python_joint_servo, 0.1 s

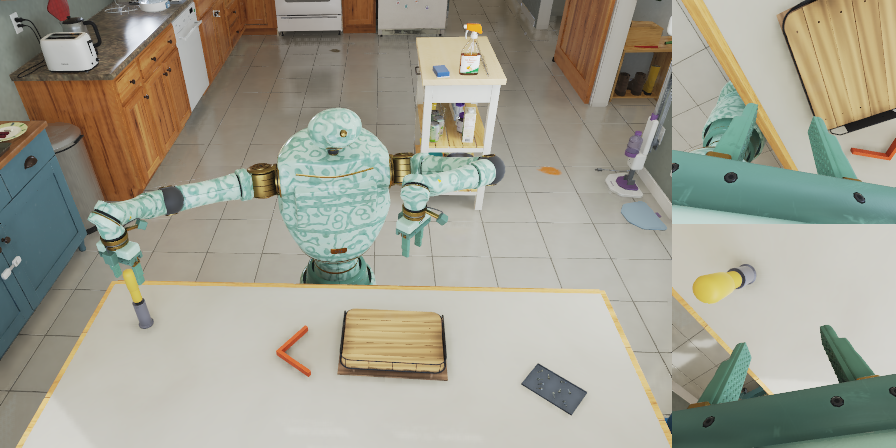R joints 116 70 -72 58 148 -160 86, 475 -619 290, 0 0 -100, 50 87 0, 72. L joints 130 48 -94 116 153 -118 -28, 440 199 270, 0 0 -100, 69 -73 0, 53. Torso joints 219. Base. Camera 1656 -107 1305, -80 5 -60, 10 99 -4
right.servo_j([2.019, 1.227, -1.255, 1.013, 2.578, -2.794, 1.498])
right.gripper.move(0.072)
left.servo_j([2.267, 0.842, -1.643, 2.028, 2.663, -2.065, -0.492])
left.gripper.move(0.053)
torso.move(0.219)
base.move(0.000, 0.000, 0.000)

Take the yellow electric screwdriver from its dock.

right.servo_j([2.019, 1.228, -1.254, 1.013, 2.578, -2.794, 1.497])
right.gripper.move(0.073)
left.servo_j([2.268, 0.842, -1.642, 2.030, 2.663, -2.064, -0.490])
base.move(0.007, 0.015, -0.085)
